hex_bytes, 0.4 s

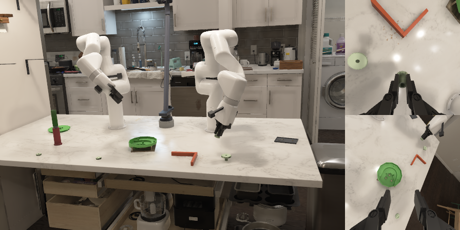R -306 320 1750, 66 73 -17, 27 -45 -85, 48. L 210 484 1607, -35 93 10, -48 -27 83, 14. Camera 603, -1 24 97, 100 5 0

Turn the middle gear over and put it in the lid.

6B99288CD60FB81C5C84DB79A3B83559AA2C859E8E
